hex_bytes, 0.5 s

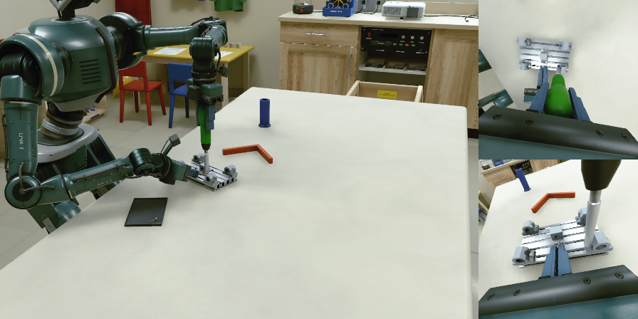R -146 649 1416, 59 46 66, 75 0 -66, 3. L -101 483 1384, -1 100 0, 62 1 -78, 36. Base. Camera 682, 0 39 92, 100 1 0

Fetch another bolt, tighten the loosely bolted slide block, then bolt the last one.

800800800800800800FFF7FD802837800800800C30800800800
